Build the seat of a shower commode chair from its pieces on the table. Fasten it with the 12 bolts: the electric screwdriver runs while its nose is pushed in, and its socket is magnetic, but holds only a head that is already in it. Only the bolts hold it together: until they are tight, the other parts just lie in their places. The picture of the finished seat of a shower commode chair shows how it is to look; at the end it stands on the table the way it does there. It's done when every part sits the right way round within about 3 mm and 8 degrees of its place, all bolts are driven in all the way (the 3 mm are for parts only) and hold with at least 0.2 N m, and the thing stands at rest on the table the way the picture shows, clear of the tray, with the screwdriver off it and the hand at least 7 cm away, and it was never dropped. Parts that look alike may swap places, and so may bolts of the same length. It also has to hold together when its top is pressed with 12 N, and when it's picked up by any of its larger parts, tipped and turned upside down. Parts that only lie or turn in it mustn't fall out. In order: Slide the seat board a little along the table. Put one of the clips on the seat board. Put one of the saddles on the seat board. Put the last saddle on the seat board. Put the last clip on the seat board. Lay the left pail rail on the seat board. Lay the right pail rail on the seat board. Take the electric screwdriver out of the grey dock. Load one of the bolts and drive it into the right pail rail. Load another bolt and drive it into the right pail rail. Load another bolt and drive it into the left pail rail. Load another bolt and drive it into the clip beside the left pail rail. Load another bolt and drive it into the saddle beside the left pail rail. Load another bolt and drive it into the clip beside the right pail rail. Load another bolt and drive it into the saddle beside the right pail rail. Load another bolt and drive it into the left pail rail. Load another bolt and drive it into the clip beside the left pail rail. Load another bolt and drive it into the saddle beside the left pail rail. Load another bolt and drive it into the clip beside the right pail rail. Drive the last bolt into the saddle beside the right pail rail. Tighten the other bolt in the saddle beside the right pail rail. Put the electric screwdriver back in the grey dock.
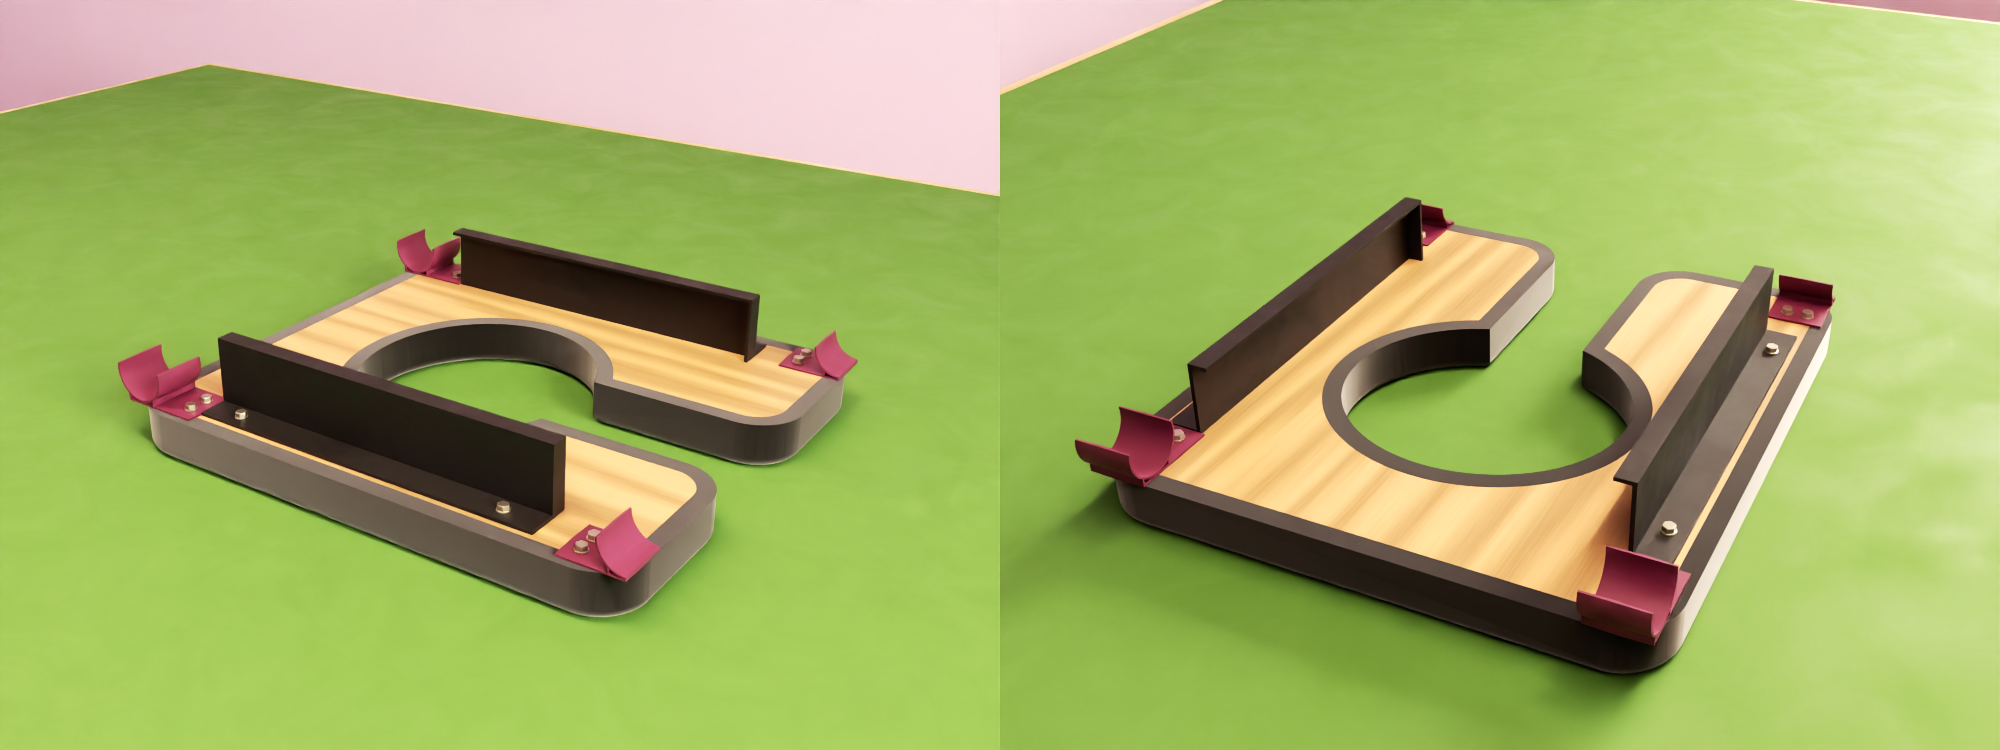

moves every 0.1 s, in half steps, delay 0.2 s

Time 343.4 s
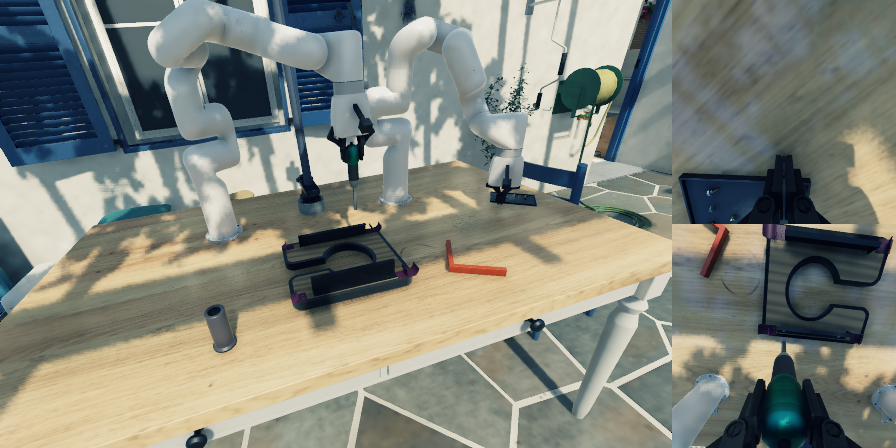C527 R505556456500600500406500466036e402482480 L637616497501600497407502538001e562484513

L517484510468476494500
L521490512458472493500
L527496515452468495500
L527498515450466498500
L529498511448466500500
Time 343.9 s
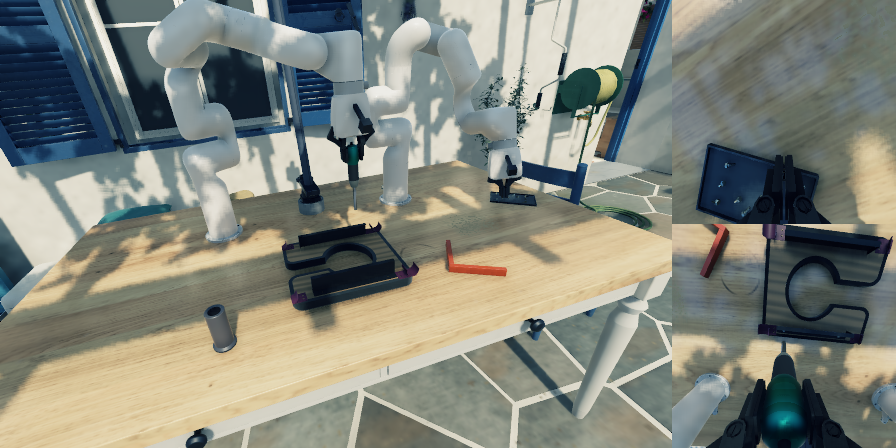C527 R505556456500600500406500466036e402482480 L642613500510593464402515511002e563483520

L531498513447468504500
L529498513449472506500
L527502515451476507500
L521508512457480505500
L515514512465484506500
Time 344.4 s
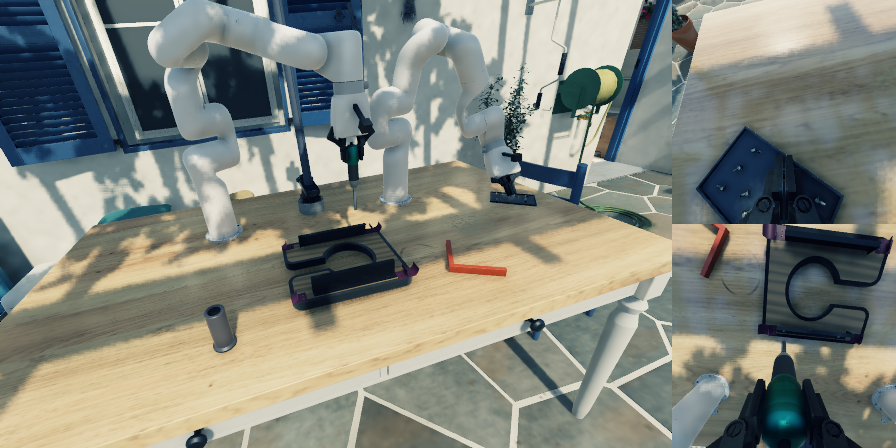C527 R505556456500600500406500466036e402482480 L649612503519572433402509482002e576489512

L511514507475490505500
L506516505483494504500
L502514502490496503500
L500510502
L502506500
